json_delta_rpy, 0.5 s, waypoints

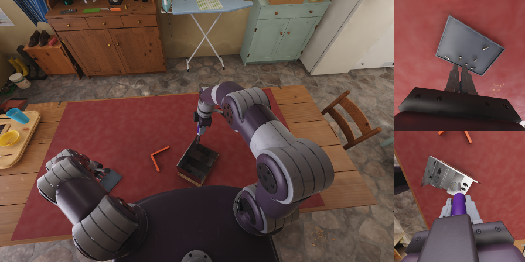R 461 -87 1095, -2 12 -99, 100 1 -1, 31. L 390 510 810, 3 6 -100, -92 40 0, 9. Base. Camera 13 -7 1787, 53 -7 -84, -13 -99 0

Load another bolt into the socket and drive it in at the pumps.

{"right": {"position": {"x": 7.0, "y": -45.6, "z": -70.6}, "rotation": {"roll": -6.3, "pitch": -0.9, "yaw": -1.1}, "grip": 0.22}, "left": {"position": {"x": 0.2, "y": 0.1, "z": -0.1}, "rotation": {"roll": 0.2, "pitch": 0.0, "yaw": 0.0}}, "base": {"forward": 0.1, "left": -0.1, "turn_left": 0.0}}
